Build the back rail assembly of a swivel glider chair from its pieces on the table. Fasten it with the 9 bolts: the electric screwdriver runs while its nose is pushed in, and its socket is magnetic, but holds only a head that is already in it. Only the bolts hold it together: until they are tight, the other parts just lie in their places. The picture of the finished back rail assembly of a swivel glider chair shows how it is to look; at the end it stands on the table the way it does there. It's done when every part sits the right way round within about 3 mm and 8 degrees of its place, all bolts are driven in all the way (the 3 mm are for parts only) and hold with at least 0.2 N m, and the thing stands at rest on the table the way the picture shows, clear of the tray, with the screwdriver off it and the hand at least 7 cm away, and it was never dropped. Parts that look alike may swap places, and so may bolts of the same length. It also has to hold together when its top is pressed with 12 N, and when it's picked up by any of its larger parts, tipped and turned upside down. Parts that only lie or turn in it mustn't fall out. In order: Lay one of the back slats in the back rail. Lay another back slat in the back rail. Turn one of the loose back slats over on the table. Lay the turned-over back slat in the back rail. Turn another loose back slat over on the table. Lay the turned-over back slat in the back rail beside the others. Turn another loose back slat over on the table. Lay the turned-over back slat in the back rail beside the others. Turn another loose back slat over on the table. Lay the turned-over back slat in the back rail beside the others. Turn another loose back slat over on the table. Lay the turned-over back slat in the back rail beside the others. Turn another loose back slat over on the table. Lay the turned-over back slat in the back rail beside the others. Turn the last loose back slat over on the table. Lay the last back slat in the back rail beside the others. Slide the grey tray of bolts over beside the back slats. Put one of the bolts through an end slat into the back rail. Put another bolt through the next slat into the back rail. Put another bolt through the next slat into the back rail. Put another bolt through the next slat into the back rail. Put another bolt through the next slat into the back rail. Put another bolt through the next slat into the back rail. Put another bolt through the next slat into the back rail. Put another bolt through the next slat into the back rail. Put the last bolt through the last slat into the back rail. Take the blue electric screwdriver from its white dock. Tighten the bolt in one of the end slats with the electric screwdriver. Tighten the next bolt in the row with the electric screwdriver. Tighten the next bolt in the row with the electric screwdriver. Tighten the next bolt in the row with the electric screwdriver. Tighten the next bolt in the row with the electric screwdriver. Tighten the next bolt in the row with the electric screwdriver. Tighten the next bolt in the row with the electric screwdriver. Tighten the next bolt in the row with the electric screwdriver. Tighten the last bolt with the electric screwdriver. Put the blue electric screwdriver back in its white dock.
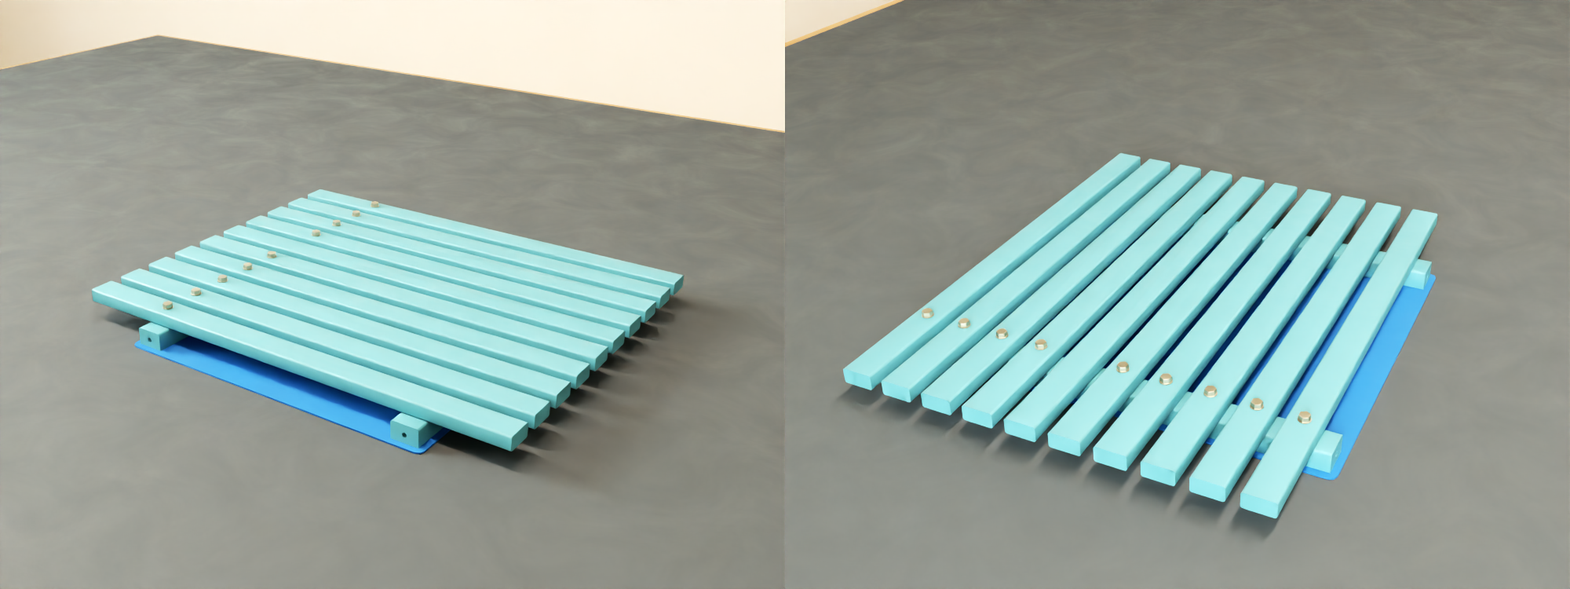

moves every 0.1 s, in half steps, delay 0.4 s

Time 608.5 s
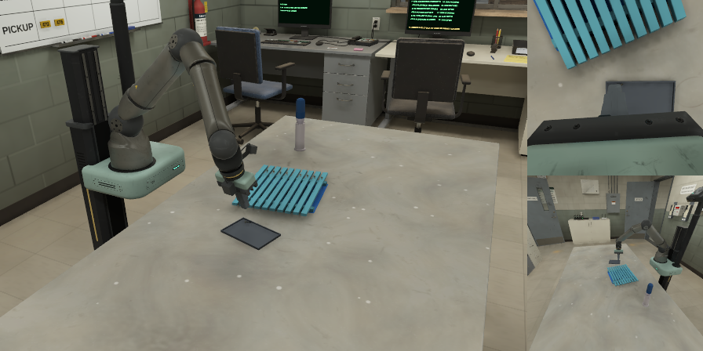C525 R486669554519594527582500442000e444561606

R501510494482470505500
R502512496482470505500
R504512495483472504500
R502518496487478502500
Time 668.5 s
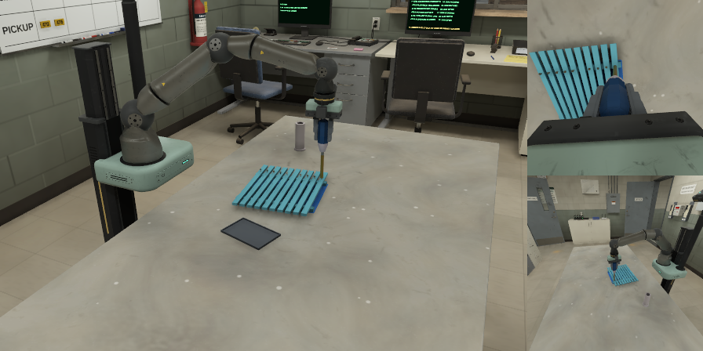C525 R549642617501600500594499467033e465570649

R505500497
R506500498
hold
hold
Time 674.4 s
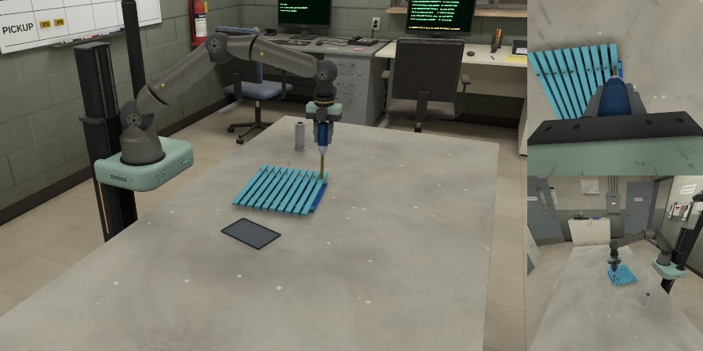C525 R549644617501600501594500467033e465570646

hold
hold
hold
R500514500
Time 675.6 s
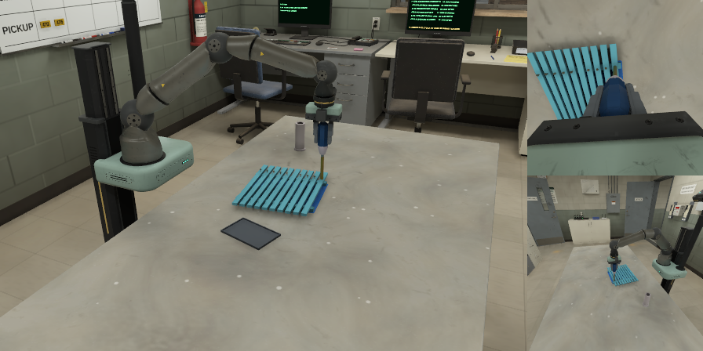C525 R549644617501600501594499467033e465570646

hold
hold
hold
hold
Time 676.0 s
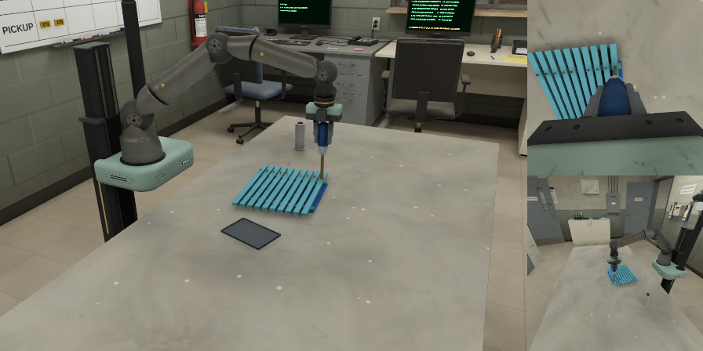C525 R549644617501600501594500467033e465570646

hold
hold
hold
hold
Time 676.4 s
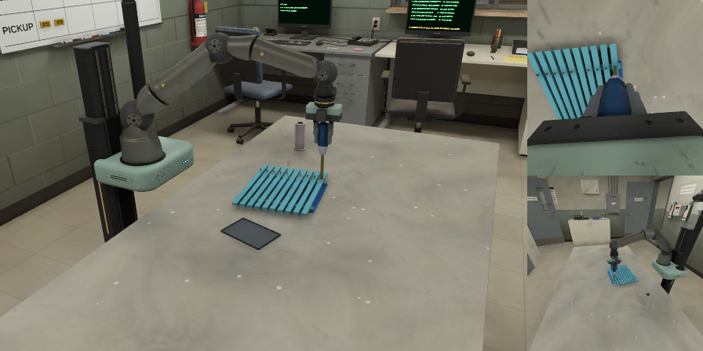C525 R549644617501600501594500467033e465570646

hold
hold
hold
Re497498481
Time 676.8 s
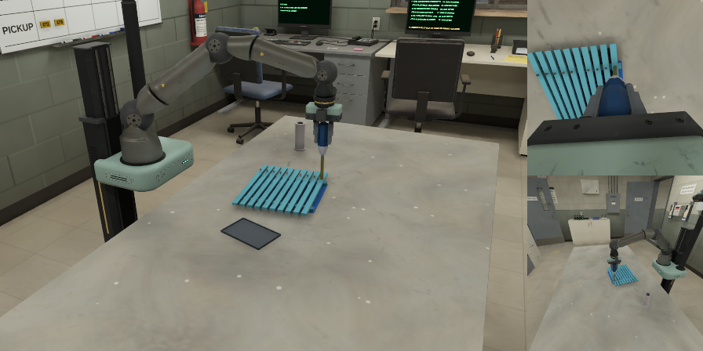C525 R549644617501600501594500467033e465570646

hold
hold
hold
hold
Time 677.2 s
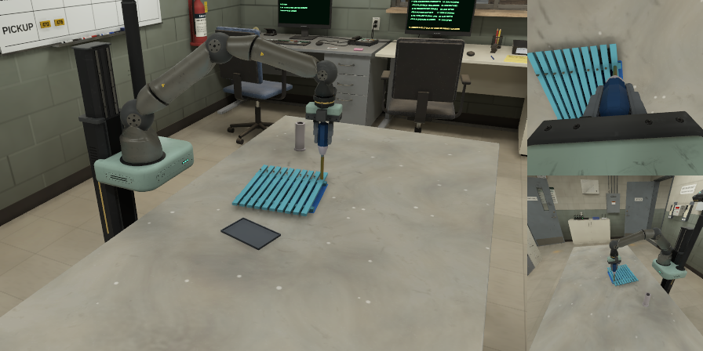C525 R549644617501600500594500467033e465570646

hold
hold
hold
hold
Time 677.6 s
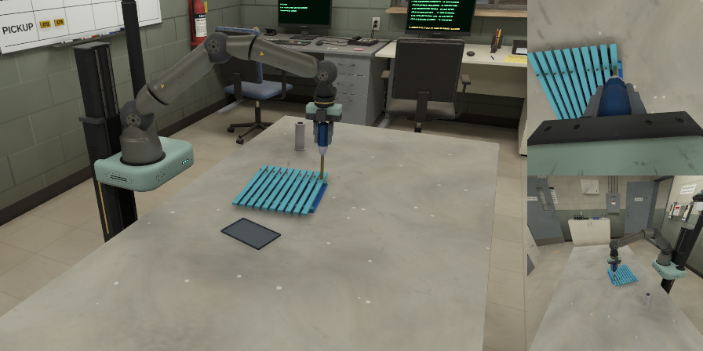C525 R549644617501600501594500467033e464569644

hold
hold
hold
hold
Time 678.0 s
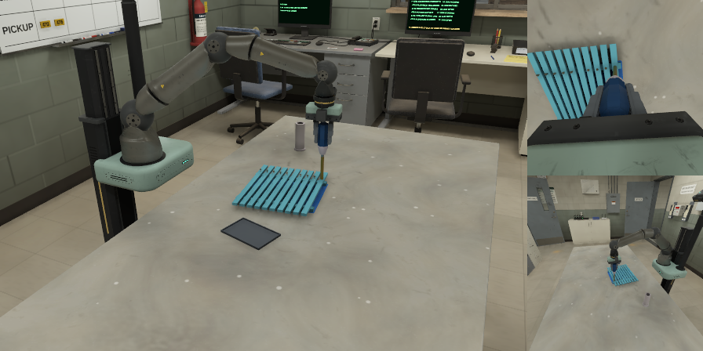C525 R549644617501600501594500467033e464569644

hold
hold
hold
hold
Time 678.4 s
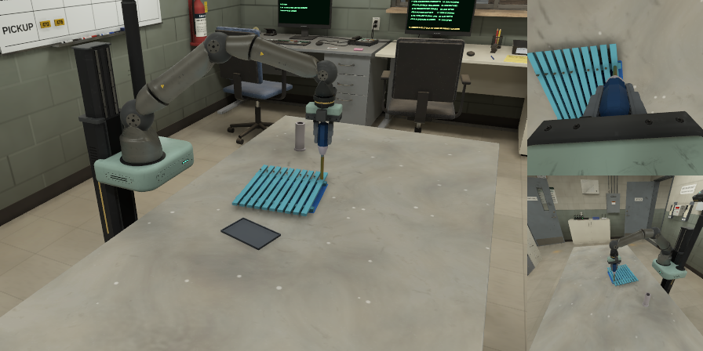C525 R549644617501600501594500467033e464569644

hold
hold
hold
hold
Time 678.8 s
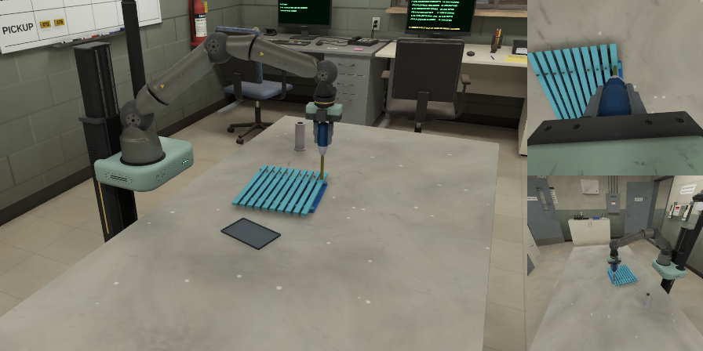C525 R549644617501600501594500467033e464569644

hold
hold
hold
hold
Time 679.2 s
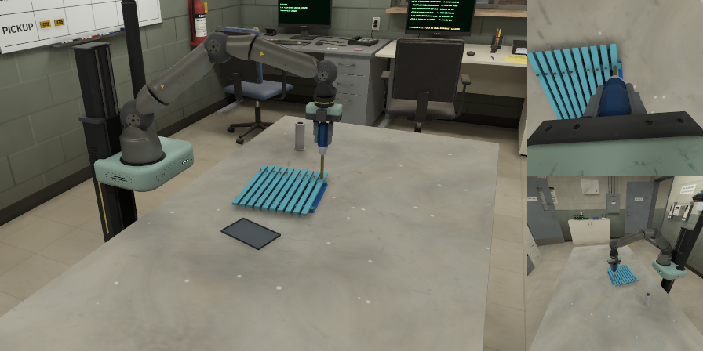C525 R549644617501600501594500467033e464569644

hold
hold
hold
hold
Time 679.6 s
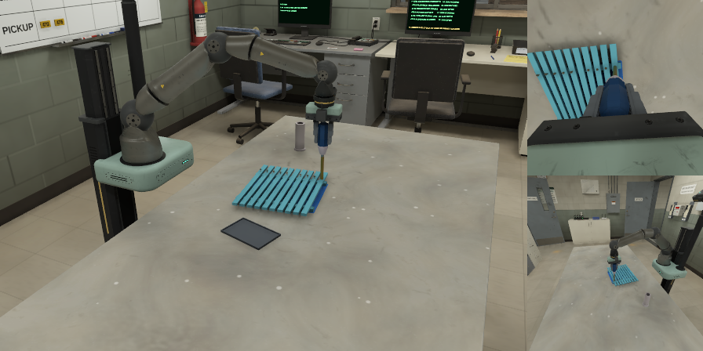C525 R549644617501600501594500467033e464569644

hold
hold
hold
hold
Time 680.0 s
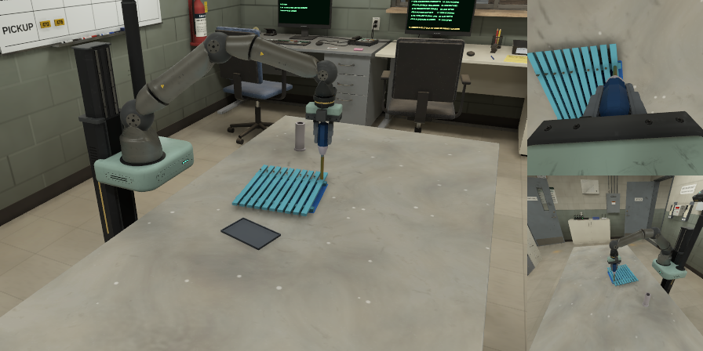C525 R549644617501600501594500467033e464569644

hold
hold
hold
hold
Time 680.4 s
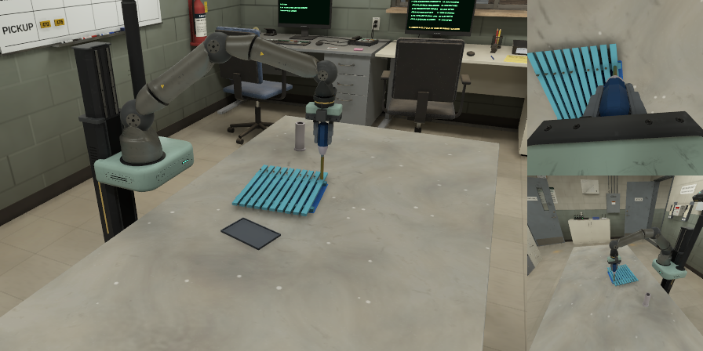C525 R549644617501600501594500467033e464569644

hold
hold
hold
hold
